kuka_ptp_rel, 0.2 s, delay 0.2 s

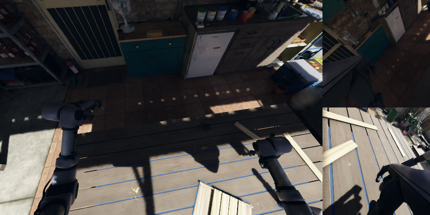R joints -8 46 91 32 -101 130, 311 -587 818, 12 25 -96, -65 -71 -26, 30, tips 16 15 108, 24 77 109, 5 44 74, -11 40 66, -27 38 59. L joints 18 28 107 32 -85 -1, 545 385 987, 0 0 -100, -98 17 0, 30, tips 16 -16 108, 24 -78 109, 5 -43 74, -11 -40 66, -27 -38 59. Torso joints 578. Base. Head 0 60. Camera 227 0 1595, 50 0 -87, 0 -100 0

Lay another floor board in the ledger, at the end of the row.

R: PTP_REL {A1 1.44, A2 -0.76, A3 -1.27, A4 -4.08, A5 1.75, A6 -6.70}
R: GRIP(30.9)
L: PTP_REL {A1 -0.07, A2 -0.02, A3 0.06, A4 -0.02, A5 0.00, A6 0.03}
L: GRIP(30.5)
